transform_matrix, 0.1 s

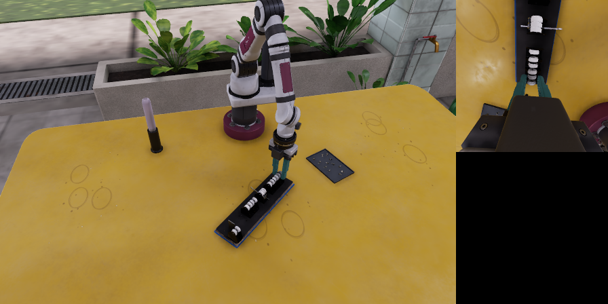R 333 48 58, -2 -1 -100, -78 -63 2, 23. Camera 1053 -237 860, -73 11 -68, 18 98 -2
matrix: 0.631 -0.775 -0.021 0.333 -0.776 -0.631 -0.007 0.048 -0.008 0.020 -1.000 0.058; gripper: 0.023

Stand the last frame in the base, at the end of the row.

matrix: 0.631 -0.775 -0.023 0.333 -0.776 -0.631 -0.005 0.048 -0.011 0.021 -1.000 0.058; gripper: 0.029
